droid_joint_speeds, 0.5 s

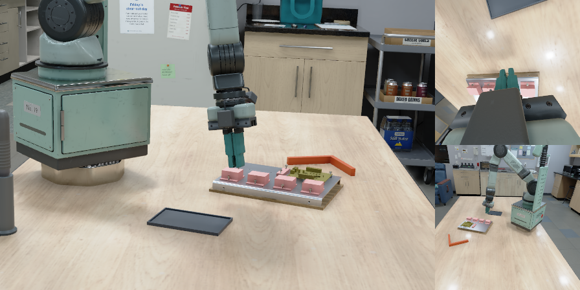R joints -34 43 -3 129 70 -6 26, 355 163 90, 22 0 -98, -87 -46 -19, 6. Camera 1439 -890 502, -71 66 -24, 67 74 4

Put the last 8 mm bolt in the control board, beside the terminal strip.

[-0.24, 0.29, -0.27, -0.70, -0.31, 1.15, 0.61, 1.00]
